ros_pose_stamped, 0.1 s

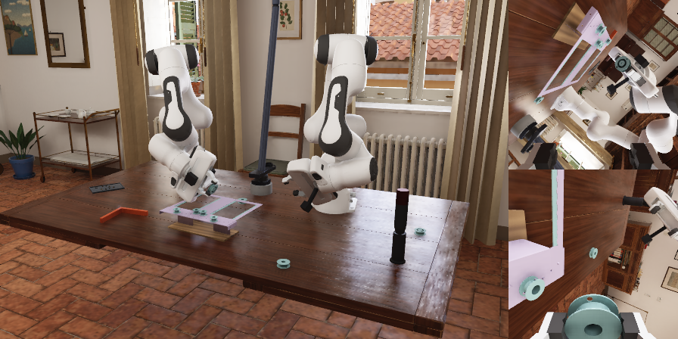R 504 59 179, 2 87 -49, -8 49 87, 40. L 457 347 205, 0 -94 -33, 61 -26 74, 57. Camera 1797 916 669, -85 -45 -27, -46 89 -1
right_pose: {position: {x: 0.5040, y: 0.0591, z: 0.1792}, orientation: {x: -0.029, y: 0.862, z: 0.506, w: 0.026}}
right_gripper: {position: 0.0397}
left_pose: {position: {x: 0.4567, y: 0.3466, z: 0.2048}, orientation: {x: 0.773, y: 0.263, z: -0.188, w: 0.546}}
left_gripper: {position: 0.0571}

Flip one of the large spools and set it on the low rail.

right_pose: {position: {x: 0.5064, y: 0.0279, z: 0.1692}, orientation: {x: 0.084, y: 0.905, z: 0.416, w: -0.028}}
right_gripper: {position: 0.0355}
left_pose: {position: {x: 0.4360, y: 0.3954, z: 0.2044}, orientation: {x: 0.815, y: 0.257, z: -0.164, w: 0.494}}
